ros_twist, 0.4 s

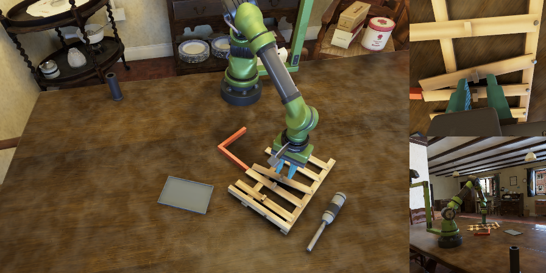R 444 30 822, -1 0 -100, 67 74 0, 26. Camera 884 -242 1508, -66 6 -74, 14 99 -4

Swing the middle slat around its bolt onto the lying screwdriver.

twist: {linear: {x: -0.006, y: -0.005, z: -0.030}, angular: {x: -0.01, y: -0.01, z: 0.15}}
gripper: {position: 0.026}
